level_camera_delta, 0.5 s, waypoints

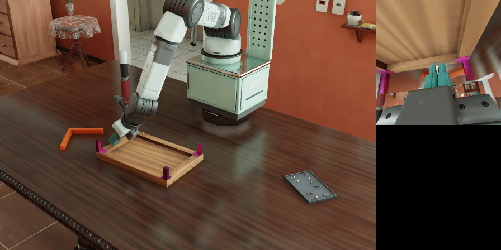R -260 766 1386, -52 77 38, -59 1 -81, 6. Camera 815, 0 46 89, 100 0 0

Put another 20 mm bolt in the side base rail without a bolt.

R500502500500500500497
